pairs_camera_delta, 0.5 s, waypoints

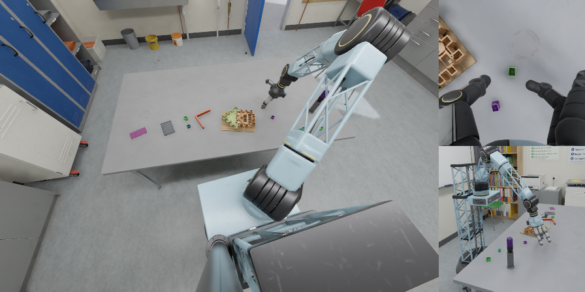R 362 -327 1105, -17 33 93, 69 -64 35, 71, tips 0 -57 176, 30 125 157, 0 38 167, -30 125 157. Base. Camera 878, 0 -48 -88

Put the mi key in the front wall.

position x=-4 y=+0 z=+11 rotation rx=-5.1 ry=+4.4 rz=-2.4 grip=-31 thumb thumb_x=+0 thumb_y=+20 thumb_z=-18 index index_x=+0 index_y=-1 index_z=+1 middle middle_x=+0 middle_y=-14 middle_z=-7 ring ring_x=+0 ring_y=-1 ring_z=+1 | base forward=+0 left=+0 turn_left=+0.0
